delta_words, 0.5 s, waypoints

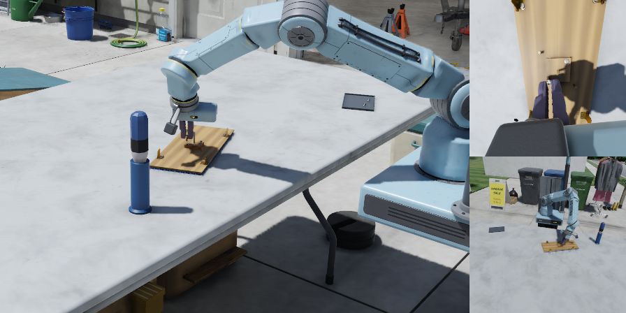R -97 631 1728, 3 94 33, 100 0 -8, 6. Base. Camera 680, 1 37 93, 100 -4 0

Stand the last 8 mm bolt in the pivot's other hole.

R down 10 near 1 close 6 B500500500
